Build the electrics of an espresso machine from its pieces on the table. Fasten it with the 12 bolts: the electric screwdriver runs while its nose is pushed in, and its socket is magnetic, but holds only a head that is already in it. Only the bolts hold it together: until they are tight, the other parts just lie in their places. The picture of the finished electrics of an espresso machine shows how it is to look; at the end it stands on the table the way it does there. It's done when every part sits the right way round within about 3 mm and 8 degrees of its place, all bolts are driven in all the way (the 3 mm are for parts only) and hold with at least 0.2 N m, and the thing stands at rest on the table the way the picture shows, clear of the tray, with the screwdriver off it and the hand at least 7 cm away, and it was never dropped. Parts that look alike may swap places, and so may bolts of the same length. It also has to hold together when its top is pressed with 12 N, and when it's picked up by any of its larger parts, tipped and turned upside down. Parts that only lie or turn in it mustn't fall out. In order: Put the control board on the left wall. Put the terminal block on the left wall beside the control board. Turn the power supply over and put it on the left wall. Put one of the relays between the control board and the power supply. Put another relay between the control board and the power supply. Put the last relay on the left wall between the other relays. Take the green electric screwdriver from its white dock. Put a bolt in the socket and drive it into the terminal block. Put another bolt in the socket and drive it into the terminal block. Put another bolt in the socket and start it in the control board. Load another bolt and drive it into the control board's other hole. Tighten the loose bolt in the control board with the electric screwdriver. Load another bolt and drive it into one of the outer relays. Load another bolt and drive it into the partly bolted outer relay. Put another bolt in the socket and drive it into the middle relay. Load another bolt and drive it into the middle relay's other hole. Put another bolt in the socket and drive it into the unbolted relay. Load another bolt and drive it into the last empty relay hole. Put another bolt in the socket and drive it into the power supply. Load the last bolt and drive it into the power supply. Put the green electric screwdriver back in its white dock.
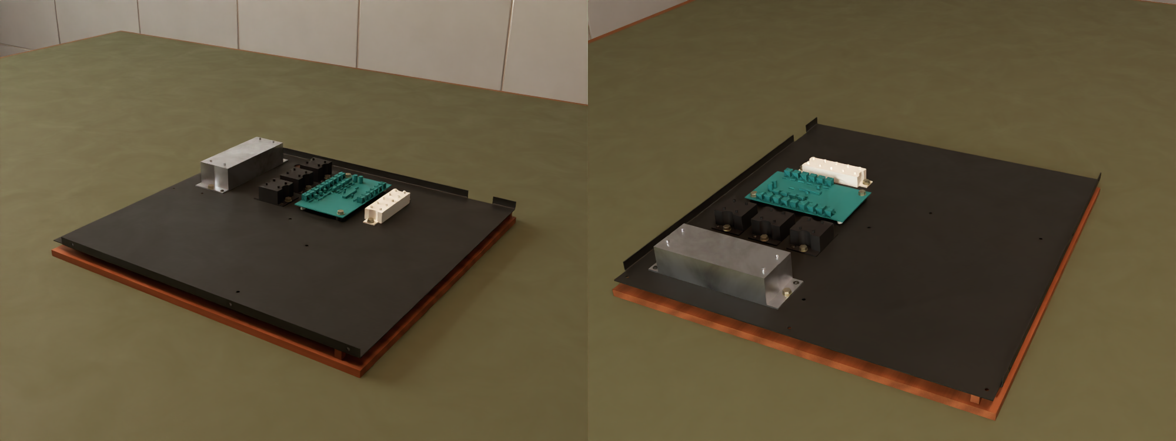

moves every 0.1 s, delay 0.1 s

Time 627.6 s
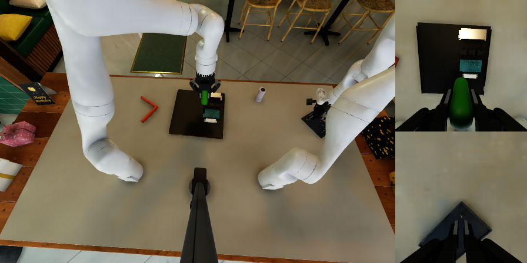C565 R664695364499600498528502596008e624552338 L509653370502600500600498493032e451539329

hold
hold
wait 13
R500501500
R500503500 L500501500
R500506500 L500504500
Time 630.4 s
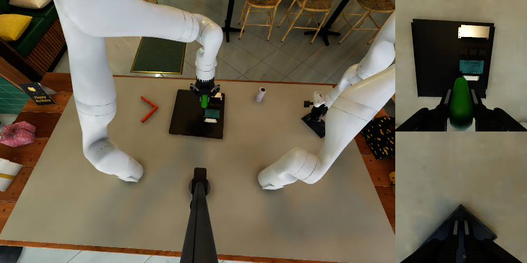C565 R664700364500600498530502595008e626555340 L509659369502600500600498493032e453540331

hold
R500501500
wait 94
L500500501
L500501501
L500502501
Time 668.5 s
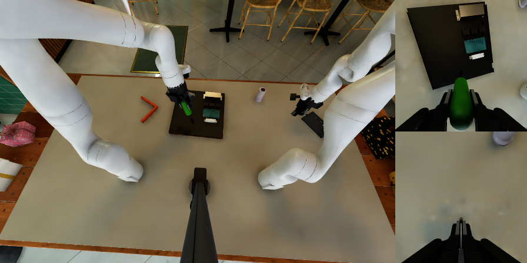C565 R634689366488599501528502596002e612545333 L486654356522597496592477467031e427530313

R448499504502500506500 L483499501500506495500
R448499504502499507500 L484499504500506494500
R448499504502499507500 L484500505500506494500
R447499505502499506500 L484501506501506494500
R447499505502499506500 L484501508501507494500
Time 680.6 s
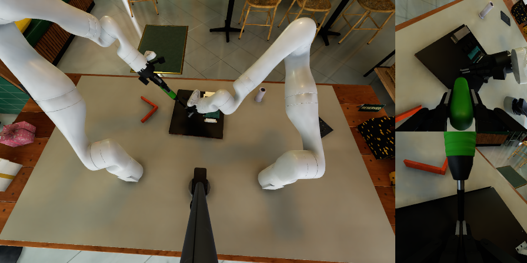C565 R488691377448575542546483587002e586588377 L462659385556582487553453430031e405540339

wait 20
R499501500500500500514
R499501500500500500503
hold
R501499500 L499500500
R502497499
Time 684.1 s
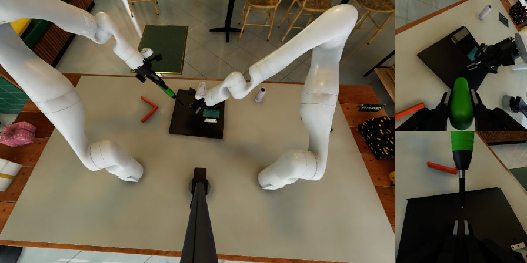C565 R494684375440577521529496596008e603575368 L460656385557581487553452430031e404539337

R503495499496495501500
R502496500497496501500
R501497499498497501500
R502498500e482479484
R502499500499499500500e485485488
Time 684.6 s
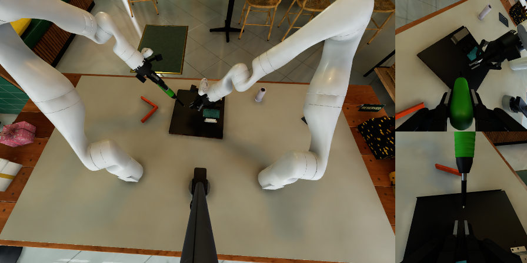C565 R495682375438577513522501598008e600563359 L460656385557581487553452430031e404539337

hold
hold
hold
hold
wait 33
R502500500 L502499500500500501500
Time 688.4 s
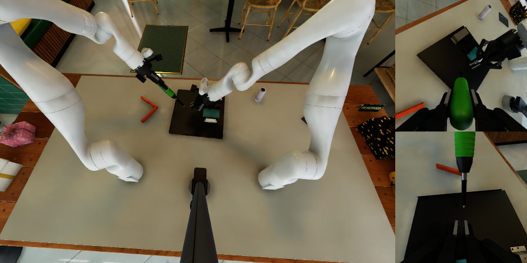C565 R496682375438577512521502598008e596560356 L460656385557581487553452430031e404539337

R506500500499501499500 L507499499500500502500
R513500499498502499500 L516498499501500503500
R523501499497504498500 L527497498502500506500
R534503499496505497500 L536497497502500509500
R541503498494506497500 L540497496502500510500
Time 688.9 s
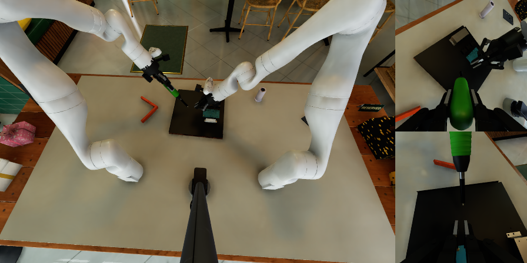C565 R504682375440579512526504597008e593554351 L469656384551586488556457429031e410538335

R547505496493507496500 L540496496503500509500
R550505498493508495500 L540496496503500509500
R552505498493509495500 L539496497502500509500
R553504500493509495500 L538496497502500509500
R553504499493508495500e498491486 L539496496503500508500
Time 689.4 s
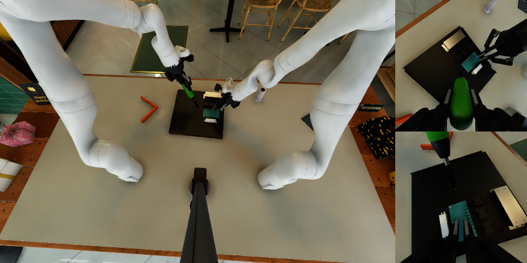C565 R530684373448585510540514591008e593545339 L490654382534594492563471428031e426536334

R553504499494509494500 L540497496503500509500
R553505498494509494500 L542497496502500510500
R553505498494509495500 L544497496503500510500
R553504497494509495500 L545496496503501510500
R553504496494509494500 L545497496503501511500
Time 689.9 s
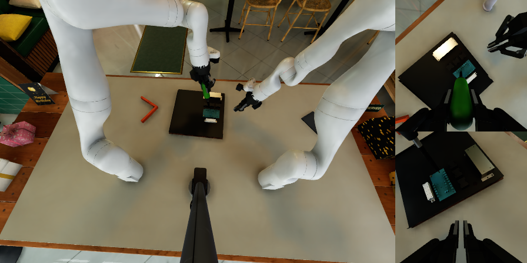C565 R559686372457590509556519580008e595541333 L513652380517599496567486427031e445540335

R553503495494509494500 L542498497503500510500
R554502494495509494500 L535501497502500508500
R555502494495509494500e504500499 L523502499501500505500
R555503495495509495500 L512504500501500502500
R554504496495510494500 L505502501
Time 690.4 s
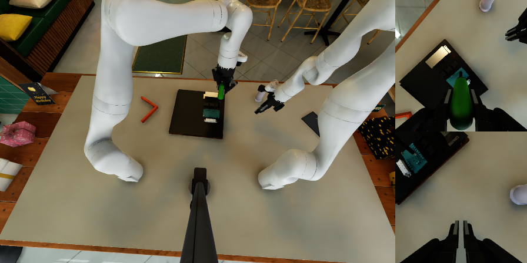C565 R587686368467594506571520567008e599540330 L531652378501600499568499426031e468550338

R552505495495510494500 L502501500
R551505496496510494500
R552505495496510494500
R553505495496509494500e508507510
R553504495497510494500
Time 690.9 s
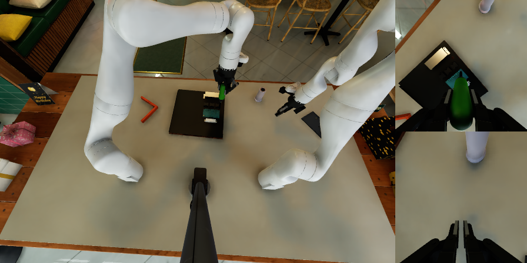C565 R616689365477597504584517551008e604542332 L532653378502600500568499426031e469550338

R553504494497510494500
R552503494497510494500
R551503493497510494500
R551502493498510494500
R552502493498510494500e512510510
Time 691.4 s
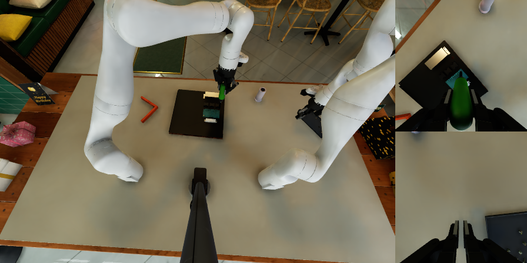C565 R644690361488599502594510533008e611547336 L532653378502600500568499426031e469550338

R552503492498510494500
R548505493498509495500
R541508494499508495500
R528510496499505496500
R516508498
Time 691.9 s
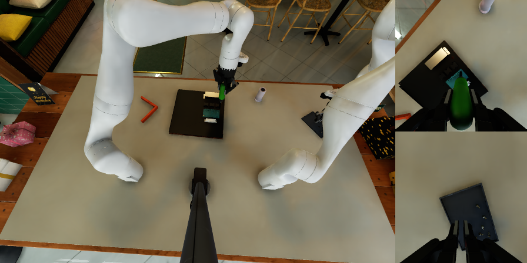C565 R669693357497600500599503517008e620553341 L532653378502600500568499426031e469550338

R506505499500501499500
hold
hold
hold
hold
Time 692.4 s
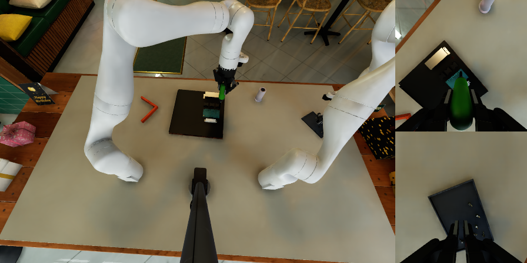C565 R672695356499600500599501515008e623555342 L532653378502600500568499426031e469550338

hold
hold
hold
hold
hold
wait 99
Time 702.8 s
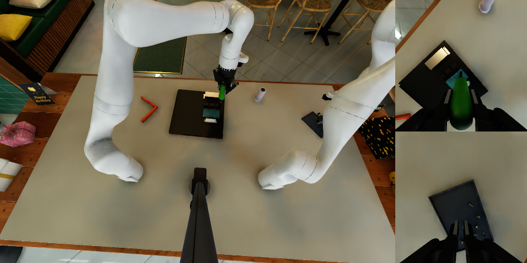C565 R671695357499600500599501515008e623555342 L532653378502600500568499426031e469550338

hold
hold
hold
hold
hold
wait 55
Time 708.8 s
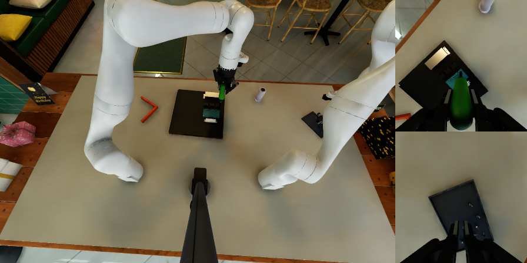C565 R671695357499600500599501515008e623555342 L532653378502600500568499426031e469550338

hold
hold
hold
hold
hold
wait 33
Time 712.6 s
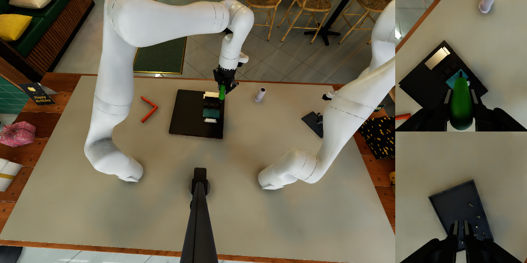C565 R671695357499600500599501515008e623555342 L532653378502600500568499426031e469550338

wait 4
R500500500500500500506
R500500502500498500500 L500500500
R500500504500494500500 L500502500
R501500507500486500497 L499505500
R501500510500479500500 L499508500
R502500513500474500500e504502501 L499509500
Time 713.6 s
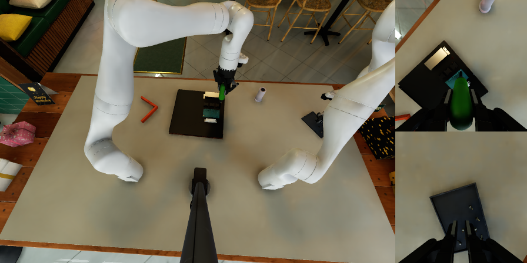C565 R672695358499600500597501526014e623555342 L532654378502600500568499426031e469551338

R502500515500471500500 L500510500
R503500515500472500500 L500508500
R502500513500475500500 L500505499
R501500509500481500500 L500502500
R501499507500488500500
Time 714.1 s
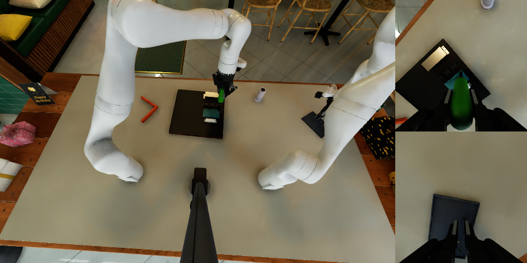C565 R673695365499600499572501569011e626556342 L532659378502600500568499426031e470552339

R501500503500495500500 L500500500
hold
hold
R500500500500500500500
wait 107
L500500500
hold
L500501501
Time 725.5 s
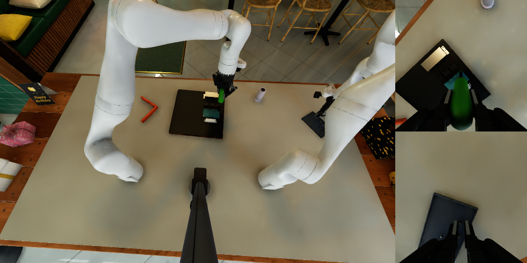C565 R674695367499600499564501577011e627557341 L532660378502600500568499426031e470552339

L500501501
hold
hold
hold
hold
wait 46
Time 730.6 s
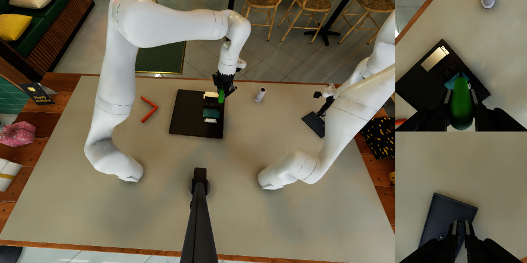C565 R674695367499600499564501577011e627557341 L532660379502600500568499426031e470552339

hold
hold
hold
hold
hold
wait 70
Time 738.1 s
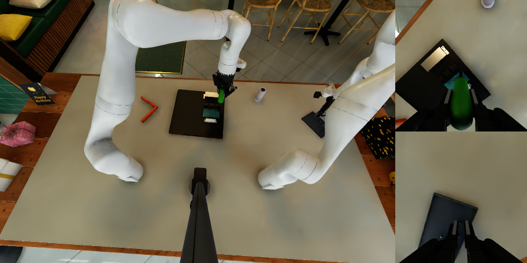C565 R674695367499600499564501577011e627557341 L532660379502600500568499426031e470552339

hold
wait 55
R500501500 L500502500
R500503500500499500500 L500503500
R499507499 L499505500
R499510499500499500500 L499506500
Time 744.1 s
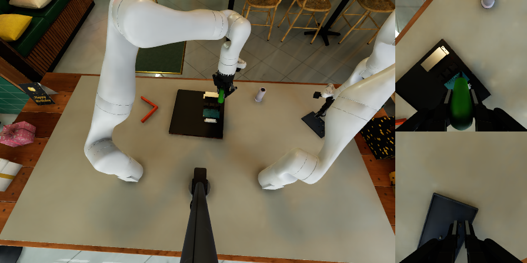C565 R674696367499600499563501578011e628557342 L532660379502600500568499426031e470552339

R500510500
R500508500
R500505500
R500503500
R500502500
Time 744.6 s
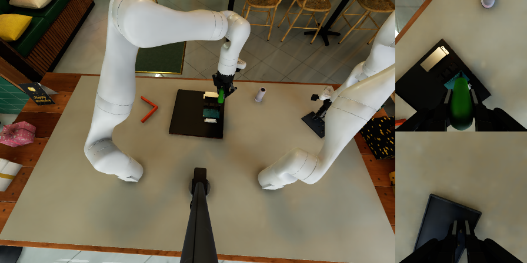C565 R673700367499600499563501578011e629559343 L532660379502600500568499426031e470552340

R500501500
R500501500500499500494
R500501500500499500494 L500504500
R500501500500500500494
hold
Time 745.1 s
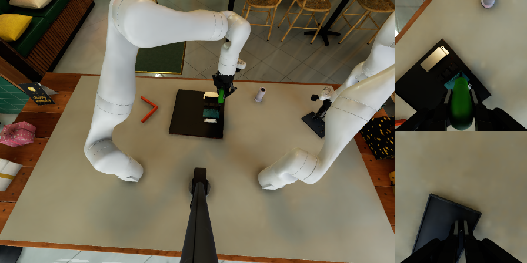C565 R674700367499600499562501578007e630559343 L532661379502600500568499426031e470552340

hold
R499500500
R497500500
R495499501
R494499501
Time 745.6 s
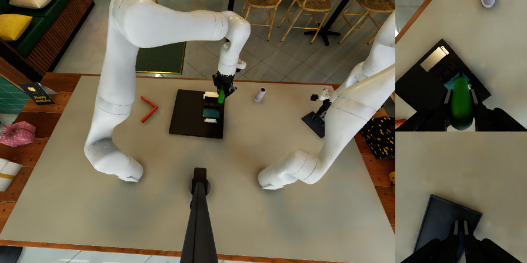C565 R673700367499600499562501578007e629559343 L532661379502600500568499426031e470552340

R495499501
R496500500500500500504
hold
hold
hold
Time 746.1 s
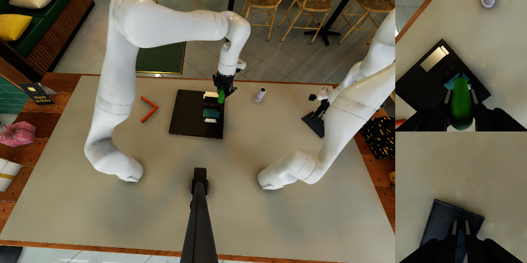C565 R671700368499600499562501578011e628558343 L532661379502600500568499426031e470552340

hold
R502500499
R504500498
R507500495
R508499493
R508499494
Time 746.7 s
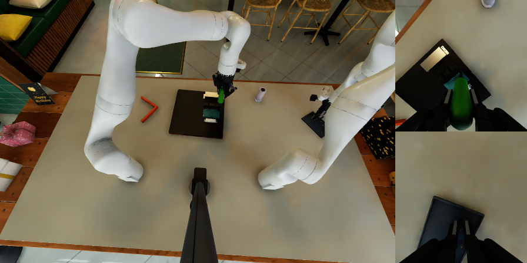C565 R672700366499600499562501578011e629559342 L532661379502600500568499426031e470552340

R506499496
hold
hold
hold
hold
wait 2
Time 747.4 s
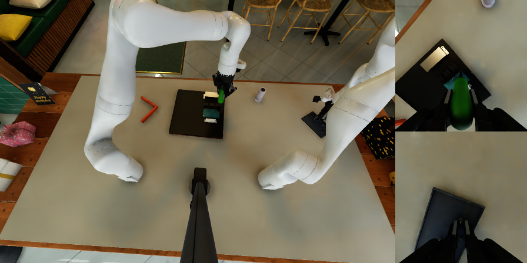C565 R675700365499600499562501578011e631558341 L532661379502600500568499426031e470552340

hold
hold
hold
hold
hold
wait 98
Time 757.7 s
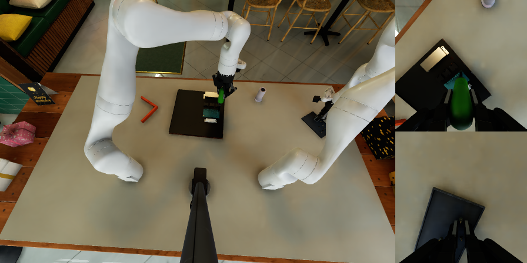C565 R675700365499600499562501578011e631558341 L532661379502600500568499426031e470552340

hold
hold
hold
hold
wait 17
R500501500500501500500 L499504500
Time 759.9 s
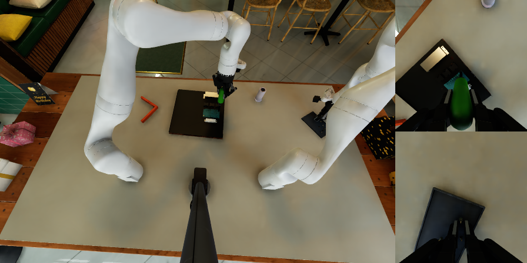C565 R675700365499600499562501578011e631558341 L532661379502600500568499426031e470552340

R500501499500502500500
R500502499 L499505500
R500502499500501500500 L500506500
hold
L500506500
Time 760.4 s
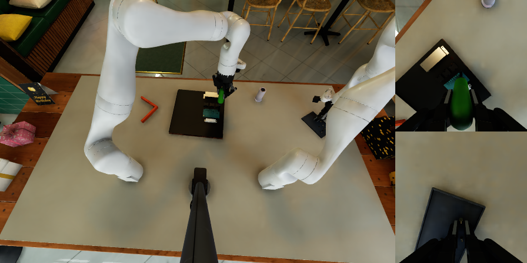C565 R675700364499600499564501577011e631559341 L532661379502600500568499427031e470552340

hold
R500501499500501500495
R500501499500500500495
R500501500500500500495
R500501500
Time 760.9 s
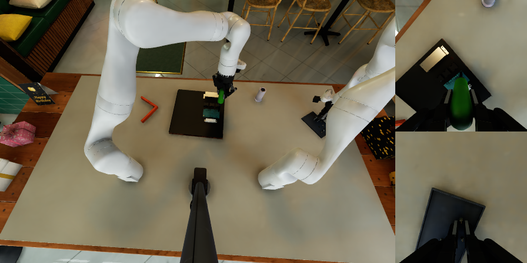C565 R675700364499600499564501577010e631559341 L532661379502600500568499426031e470553340

hold
hold
hold
hold
hold
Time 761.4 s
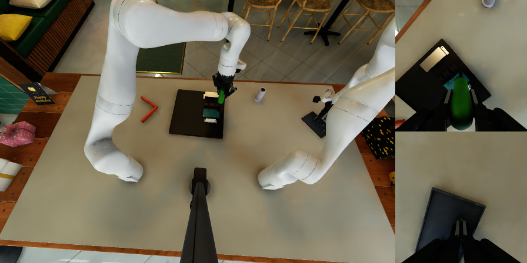C565 R675700364499600499564501576003e631559341 L532661379502600500568499427032e470552340

hold
hold
hold
hold
hold
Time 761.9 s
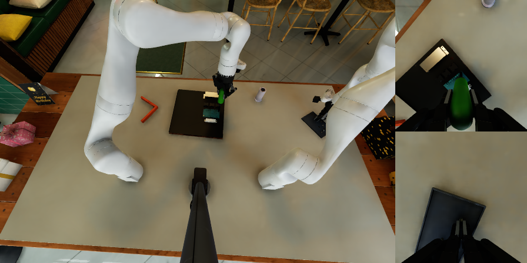C565 R675700364499600499564501576003e631559341 L532661379502600500568499427032e470552340

hold
hold
hold
hold
hold
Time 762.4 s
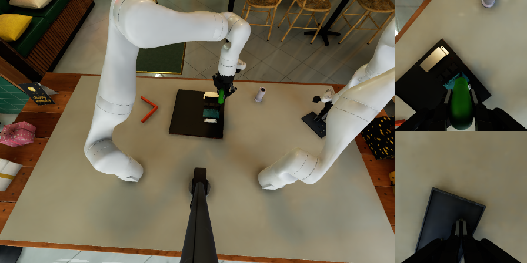C565 R675700364499600499564501576003e631559341 L532661379502600500568499426032e470552340

hold
hold
hold
hold
hold
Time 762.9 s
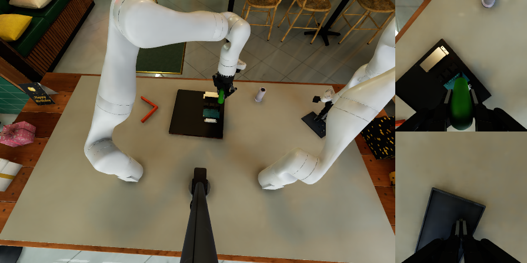C565 R675700364499600499564501576003e631559341 L532661379502600500568499426032e470552340

hold
hold
hold
hold
hold
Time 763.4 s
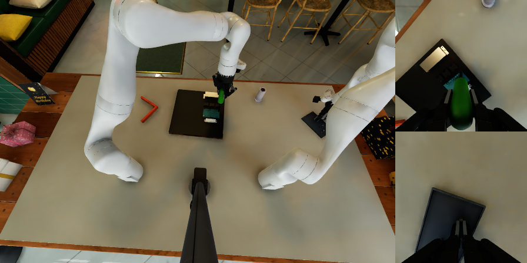C565 R675700364499600499564501576003e631559341 L532661379502600500568499426032e470552340

hold
hold
hold
hold
hold
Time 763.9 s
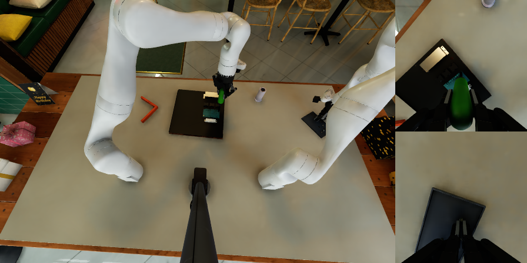C565 R675700364499600499564501576003e631559341 L532661379502600500568499426032e470552340

hold
hold
hold
hold
hold
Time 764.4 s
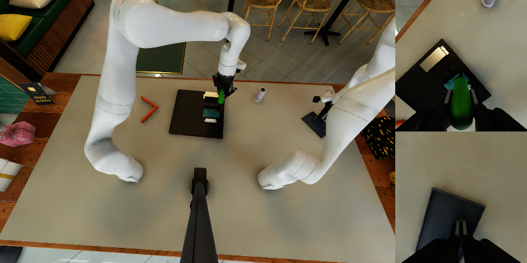C565 R675700364499600499564501576003e631559341 L532661379502600500568499426032e470552340

hold
hold
hold
hold
hold
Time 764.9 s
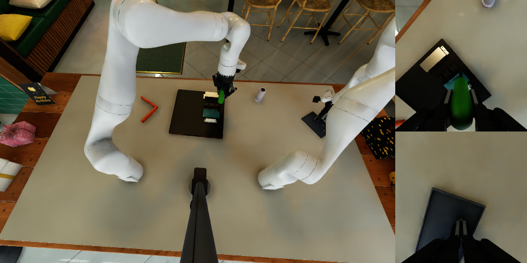C565 R675700364499600499564501576003e631559341 L532661379502600500568499426032e470552340

hold
hold
hold
hold
hold
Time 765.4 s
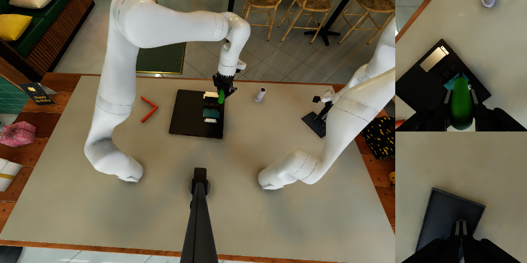C565 R675700364499600499564501576003e631559341 L532661379502600500568499426032e470552340

hold
hold
hold
hold
hold
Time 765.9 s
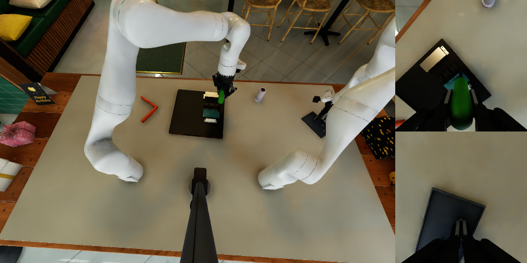C565 R675700364499600499564501576003e631559341 L532661379502600500568499426032e470552340

hold
hold
hold
hold
hold
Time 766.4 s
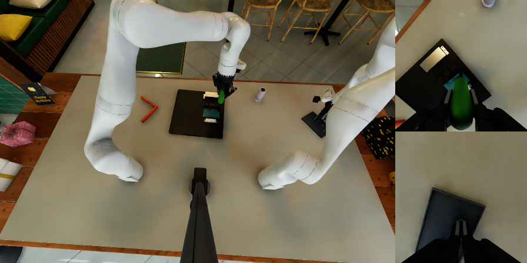C565 R675700364499600499564501576003e631559341 L532661379502600500568499426032e470552340

hold
hold
hold
hold
hold
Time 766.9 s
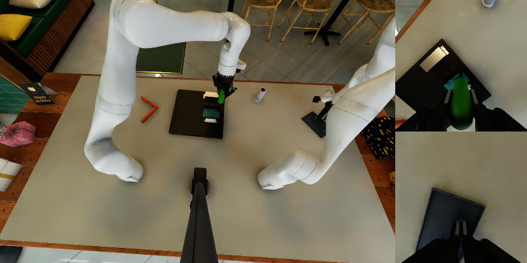C565 R675700364499600499564501576003e631559341 L532661379502600500568499426032e470552340

hold
hold
hold
hold
hold
